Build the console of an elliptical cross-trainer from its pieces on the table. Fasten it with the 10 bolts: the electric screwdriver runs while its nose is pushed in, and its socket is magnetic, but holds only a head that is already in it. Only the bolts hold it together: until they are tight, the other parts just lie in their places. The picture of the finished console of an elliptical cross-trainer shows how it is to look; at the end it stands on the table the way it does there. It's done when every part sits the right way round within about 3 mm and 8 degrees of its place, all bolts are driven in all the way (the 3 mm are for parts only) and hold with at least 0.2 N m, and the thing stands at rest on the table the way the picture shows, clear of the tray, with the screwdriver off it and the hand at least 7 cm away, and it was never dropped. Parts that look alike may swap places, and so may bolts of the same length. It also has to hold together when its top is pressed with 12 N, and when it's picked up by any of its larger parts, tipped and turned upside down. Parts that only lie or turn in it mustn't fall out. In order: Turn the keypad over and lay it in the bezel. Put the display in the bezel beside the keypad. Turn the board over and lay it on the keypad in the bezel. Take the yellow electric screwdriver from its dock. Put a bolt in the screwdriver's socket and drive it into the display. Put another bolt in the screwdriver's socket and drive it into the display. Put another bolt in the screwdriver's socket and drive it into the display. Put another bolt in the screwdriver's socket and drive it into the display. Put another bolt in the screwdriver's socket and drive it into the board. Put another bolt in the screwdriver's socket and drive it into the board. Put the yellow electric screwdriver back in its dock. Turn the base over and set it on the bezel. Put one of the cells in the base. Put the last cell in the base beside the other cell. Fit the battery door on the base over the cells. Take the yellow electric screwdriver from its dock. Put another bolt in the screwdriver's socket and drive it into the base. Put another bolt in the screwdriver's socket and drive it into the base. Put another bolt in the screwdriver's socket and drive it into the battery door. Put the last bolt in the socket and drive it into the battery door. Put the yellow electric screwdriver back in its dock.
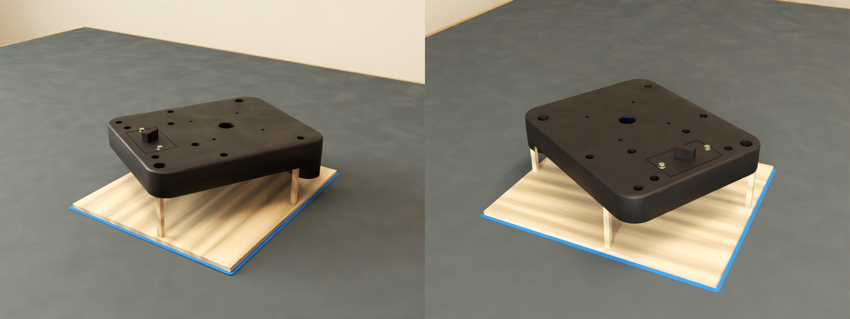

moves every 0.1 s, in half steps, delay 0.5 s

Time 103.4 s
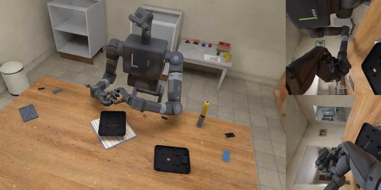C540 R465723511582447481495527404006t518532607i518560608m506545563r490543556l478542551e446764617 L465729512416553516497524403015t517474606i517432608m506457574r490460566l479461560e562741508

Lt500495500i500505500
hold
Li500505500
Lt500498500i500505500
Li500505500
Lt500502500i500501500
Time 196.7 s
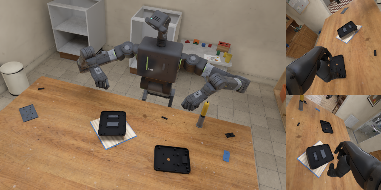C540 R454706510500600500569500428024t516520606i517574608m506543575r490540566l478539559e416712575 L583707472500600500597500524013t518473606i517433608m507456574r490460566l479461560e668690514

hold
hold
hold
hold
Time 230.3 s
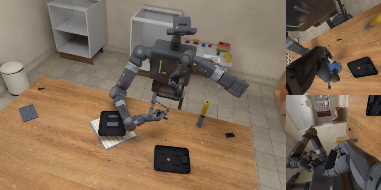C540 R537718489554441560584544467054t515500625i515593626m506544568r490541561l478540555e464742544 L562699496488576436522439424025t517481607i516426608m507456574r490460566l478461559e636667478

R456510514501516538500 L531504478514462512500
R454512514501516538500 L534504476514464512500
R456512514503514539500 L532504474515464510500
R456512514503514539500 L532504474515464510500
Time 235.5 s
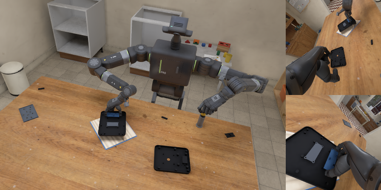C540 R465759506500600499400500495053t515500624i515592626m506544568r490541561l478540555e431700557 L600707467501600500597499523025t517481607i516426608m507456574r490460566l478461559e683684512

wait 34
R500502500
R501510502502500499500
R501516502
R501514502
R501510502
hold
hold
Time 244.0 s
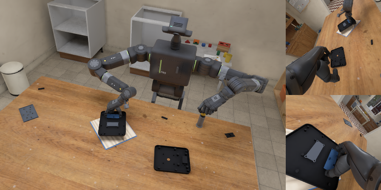C540 R465763506500600500400500495053t515500624i515592625m506544568r490541561l478540555e431702557 L600707467501600500597499523025t517481607i516426608m507456574r490460566l478461559e683684512

Rt500499500i500501500
hold
Rt500498500i500502500
hold
Rt501500500i500500501
Rt500499500i500502500m500500502r500500502l500500501
Rm500499504r500499503l500499502
Rm500499504r500499503l501499503
Rm500500503r500500502
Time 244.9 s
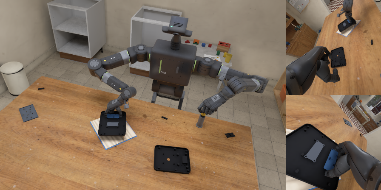C540 R465763506500600500400500495057t515498624i515594625m506544568r490541561l478540555e431702557 L600707467501600500597499523025t517481607i516426608m507456574r490460566l478461559e683684512

Rm500500502r500500502l500500502
Rr500500502
Rl500500501
hold
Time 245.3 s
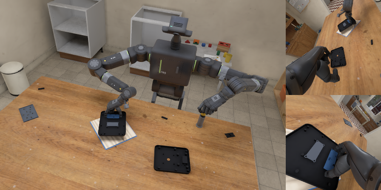C540 R465763506500600500400500495058t515497624i515596625m506543572r490540564l478539557e431702557 L600707467501600500597499523025t517481607i516426608m507456574r490460566l478461559e683684512

Ri500501500
Rt500498500i500502500
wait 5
R501494502
R499486502
R499476502
R501468502e496480499
R501462502e496466495
R500458500e496458493
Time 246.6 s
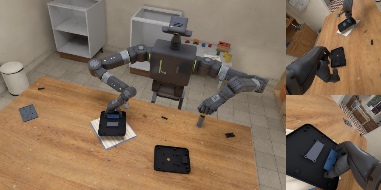C540 R465763506500600500400500495061t515495624i515598625m506543574r490540566l479539559e431702557 L600707467501600500597499523025t517481607i516426608m507456574r490460566l478461559e683684512

R500462500
R501470502e497472497
R501482502
hold
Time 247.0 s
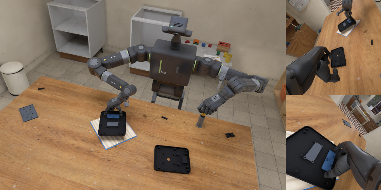C540 R465757506500600500400500495061t515495624i515598625m506543574r490540566l479539559e430698557 L600707467501600500597499523025t517481607i516426608m507456574r490460566l478461559e683684512

hold
R498498501
hold
hold
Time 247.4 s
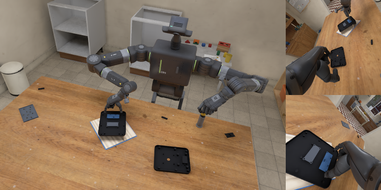C540 R465751506500600500400500495061t515495624i515598625m506543574r490540566l479539559e430692556 L600707467501600500597499523025t517481607i516426608m507456574r490460566l478461559e683684512

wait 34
E512503
E538508
E568514
E586517
E583517
E558512
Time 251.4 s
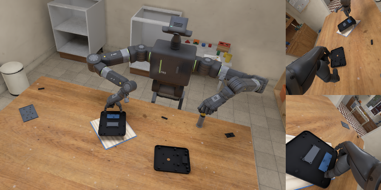C540 R465751506500600500400500495061t515495624i515598625m506543574r490540566l479539559e430692556 L600707467501600500597499523025t517481607i516426608m507456574r490460566l478461559e683684512

hold
hold
hold
hold
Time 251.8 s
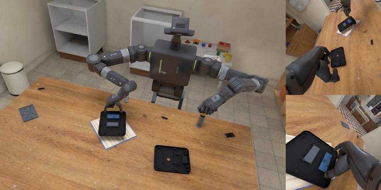C540 R465751506500600500400500495061t515495624i515598625m506543574r490540566l479539559e430692556 L600707467501600500597499523025t517481607i516426608m507456574r490460566l478461559e683684512

hold
hold
hold
hold
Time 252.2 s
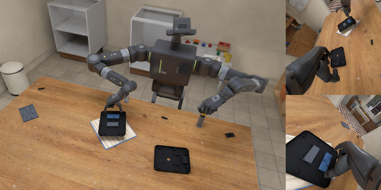C540 R465751506500600500400500495061t515495624i515598625m506543574r490540566l479539559e430692556 L600707467501600500597499523025t517481607i516426608m507456574r490460566l478461559e683684512

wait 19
Lt509494502i501499499m499500502r500500501
Lt532479503i503497499m499495512r500498507l500499502
Lt546459494i505495498m498485523r499493519l498497510
Lt540445479i504495498m499466531r497478532l495487523
Lt520446469i503497498m499471521r497466530l491475527
Lt501463477i502498499m500481510r498471518l491479517
Lt493481489m500488504l494484508
Lt493492497i501500500r500494502l498492503
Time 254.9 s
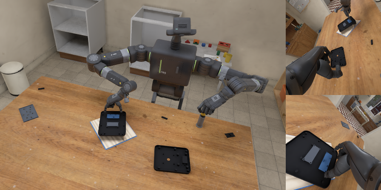C540 R465751506500600500400500495061t515495624i515598625m506543574r490540566l479539559e430692556 L600707467501600500597499523010t549461610i519423607m505451588r490458575l478460563e683684512

Lt496498501r500497501
Lt499499500
hold
hold
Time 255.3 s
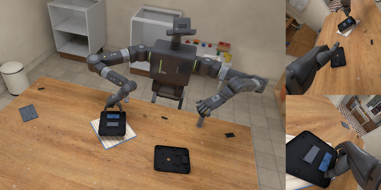C540 R465751506500600500400500495061t515495624i515598625m506543574r490540566l479539559e430692556 L600707467501600500597499523000t568407580i523419605m504421610r487424605l469436590e683684512

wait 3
L500496502
L499480506504500503500
L501460510509502505500
L502434518515502508500
L505414525519504509500
L506398531525504511500
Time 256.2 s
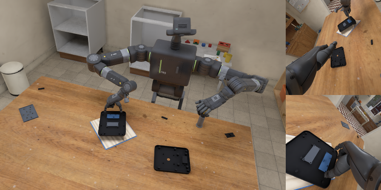C540 R465751506500600500400500495061t515495624i515598625m506543574r490540566l479539559e430692556 L600707467501600500597499523000t565404580i523420605m504416611r487422606l468432591e683684512

L507396535528504514500
L509396542536504519500
L510398546542502520500
L511406552547502523500e496486497
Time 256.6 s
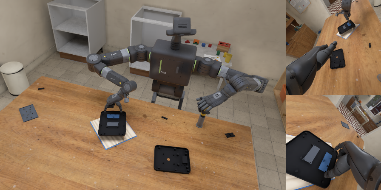C540 R465751506500600500400500495061t515495624i515598625m506543574r490540566l479539559e430692556 L601698470497600506597501523000t565404580i523420605m504416611r487422606l468432591e682683510

L513420554551500523500
L517438557553498525500
L517456557553496523500
L512474546544496518500
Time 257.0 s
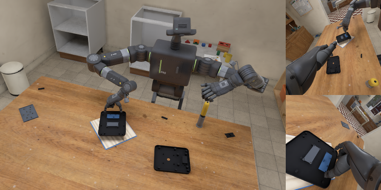C540 R465751506500600500400500495061t515495624i515598625m506543574r490540566l479539559e430692556 L602678477487596527598508521000t565404580i523420605m504416611r487422606l468432591e679680506

L508488531533496512500
L505498523525496509500
L503500521521498509500e515514524
L503500523521498507500e511524520
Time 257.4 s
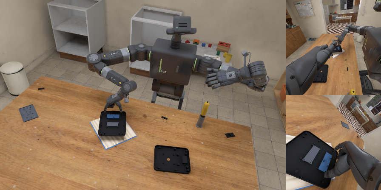C540 R465751506500600500400500495061t515495624i515598625m506543574r490540566l479539559e430691556 L604663489473578556596515525000t565404580i523420605m504416611r487422606l468432591e682680510

Re498502500 L503502521517498506500
L502502516516496504500e505534511
L502506514514496504500
L502512514514496504500
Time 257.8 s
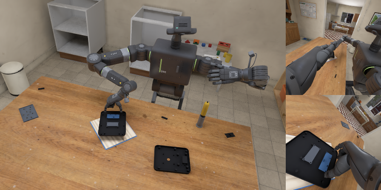C540 R465751506500600500400500495061t515495624i515598625m506543574r490540566l479539559e430692556 L606660495465562570593518531000t565404580i523420605m504416611r487422606l468432591e686682517

L502506514512498504500
L502508514512498504500
L502506514512496504500
L502508514514496504500
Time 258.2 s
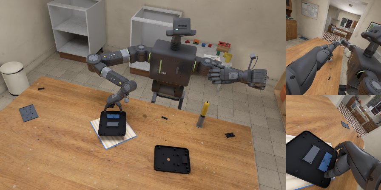C540 R465751506500600500400500495061t515495624i515598625m506543574r490540566l479539559e430693556 L606660499461551576592518535000t565404580i523420605m504416611r487422606l468432591e687688519

L504510517516496504500e496550512
L506528529523494507500
L510546542535488509500e462654529
L514572548541484508500
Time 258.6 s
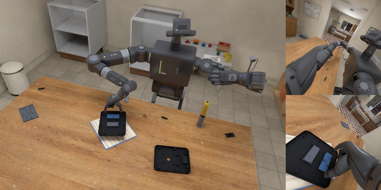C540 R465751506500600500400500495061t515495624i515598625m506543574r490540566l479539559e430693556 L607662502458544579591517538000t565404580i523420605m504416611r487422606l468432591e688693521

L514586548542482506500
L510600546538482503500
L507600541532486502500
L504588529520490501500
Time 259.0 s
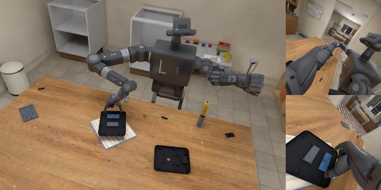C540 R465751506500600500400500495061t515495624i515598625m506543574r490540566l479539559e430692556 L608665506453531583588515544000t565404580i523420605m504416611r487422606l468432591e685712525

L504576517510496499500
L503560506504498499500
L500544502
L498528502500500500500
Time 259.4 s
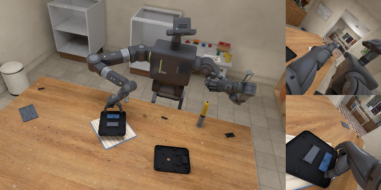C540 R465751506500600500400500495061t515495624i515598625m506543574r490540566l479539559e430692556 L610681515442506581582505558000t565404580i523420605m504416611r487422606l468432591e675738545

hold
L500502500
hold
hold
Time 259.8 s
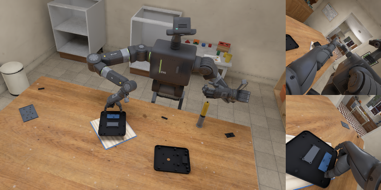C540 R465751507500600500400500495061t515495624i515598625m506543574r490540566l479539559e430692556 L611695518439500579579500561000t565404580i523420605m504416611r487422606l468432591e669745556

hold
hold
hold
hold
hold
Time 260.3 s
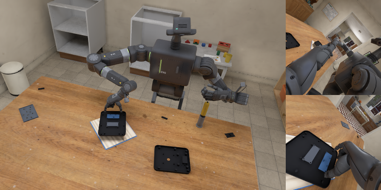C540 R465751507500600500400500495061t515495624i515598625m506543574r490540566l479539559e430692556 L611698518439500579579500561000t565404580i523420605m504416611r487422606l468432591e668746557

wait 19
L498510498
L499528496
L501548496
L500564498
L500572498
L498572500
L498574500
L498574500e498498530
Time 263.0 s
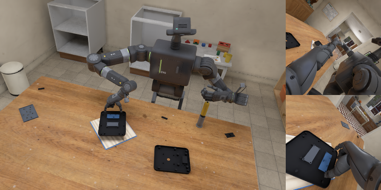C540 R465751507500600500400500495061t515495624i515598625m506543574r490540566l479539559e430692556 L610701518439500579579500561000t565404580i523420605m504416611r487422606l468432591e666747559

L502568502e510486532
L505560509e514482532
L510542515e514482530
L514522516e519478525
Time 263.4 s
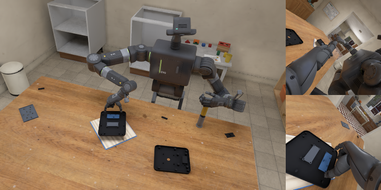C540 R465751507500600500400500495061t515495624i515598625m506543574r490540566l479539559e430692556 L610715518439500579579500561000t565404580i523420605m504416611r487422606l468432591e661751565

L513506512
L507500505
Ll500500499
hold
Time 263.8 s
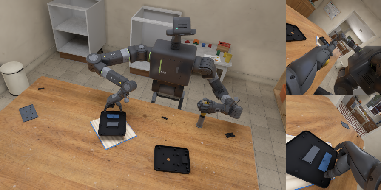C540 R465751507500600500400500495061t515495624i515598625m506543574r490540566l479539559e430692556 L611728519439500579579500561000t565404580i523420605m504416611r487422606l468432591e663748571

hold
hold
Li500505498m500506497r500505498
Li499513493m501515492r501514492
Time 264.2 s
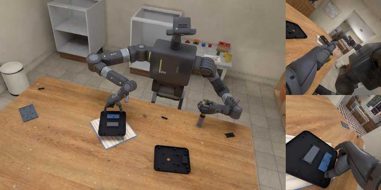C540 R465751507500600500400500495061t515495624i515598625m506543574r490540566l479539559e430692556 L613730521439500580580501561000t565404580i523420605m504416611r487422606l469431591e665746573

Li499513493m501514492l500501500
Li499511492m500513491r501512491
Li500509491m500511490r500510490
Li500508490m500509489r500509490
Li500507490m500508489r500506493
Li500499501m500506489r500498502
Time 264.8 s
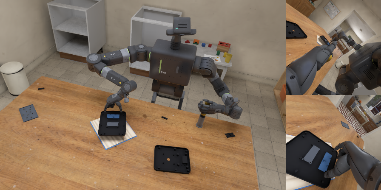C540 R465751507500600500400500495061t515495624i515598625m506543574r490540566l479539559e430692556 L613730521440500580580500560000t565404580i523429600m505426606r487431600l469431591e665746573

Lm500507488
Li500501499m500501499r500501499l500505496
Li500502498m500501498r500502498
Li500502497m500501497r501502497l501505497
